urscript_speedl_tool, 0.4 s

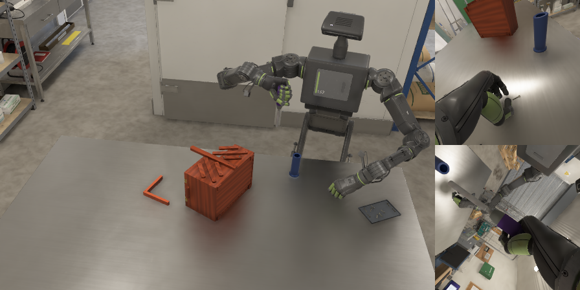R 298 919 1516, 36 21 -91, 91 15 39, 0, tips 36 63 103, 20 36 70, 5 35 70, -9 31 65, -21 38 55. L 545 1314 1408, -7 96 29, 98 2 18, 0, tips 17 -35 106, 19 -58 108, 6 -43 75, -10 -40 66, -21 -39 59. Base. Camera 2090, 1 60 80, 100 -1 0

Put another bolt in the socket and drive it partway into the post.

speedl(in_tool([0.000, 0.000, 0.000, 0.00, 0.00, 0.00]), a=5) # right
rq_move(255) # right
set_thumb([0.000, 0.000, 0.000]) # right
set_index([0.000, 0.000, 0.000]) # right
set_middle([0.000, 0.000, 0.000]) # right
set_ring([0.000, 0.000, 0.000]) # right
set_little([0.000, 0.000, 0.000]) # right
speedl(in_tool([0.016, 0.000, 0.018, 0.02, 0.00, 0.03]), a=5) # left
rq_move(255) # left
set_thumb([0.000, 0.000, 0.000]) # left
set_index([0.000, 0.000, 0.000]) # left
set_middle([0.000, 0.000, 0.000]) # left
set_ring([0.000, 0.000, 0.000]) # left
set_little([0.000, 0.000, 0.000]) # left
set_base([0.000, 0.000, 0.000])
